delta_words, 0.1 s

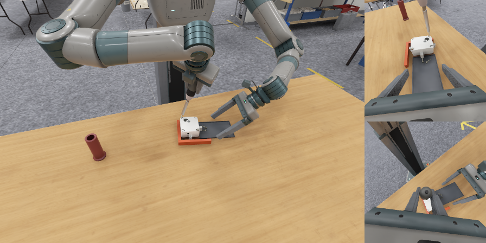R 41 378 580, 1 83 56, 86 27 -43, 32. L 150 561 569, -72 69 -5, -7 0 100, 112. Base. Camera 589, 0 69 73, 100 0 0

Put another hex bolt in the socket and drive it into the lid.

R up 1 close 10 L down 9 tipaway 0 B500500500
